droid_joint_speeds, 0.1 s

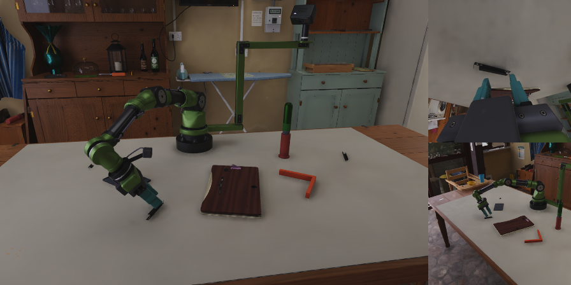R joints 32 71 11 39 -23 117 7, 496 -162 41, -15 57 -81, -96 -26 -1, 44. Camera 1257 -93 507, -92 14 -36, 15 99 0

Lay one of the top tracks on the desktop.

[-0.20, -0.11, -0.07, 0.04, -0.27, -0.16, -0.29, 0.53]
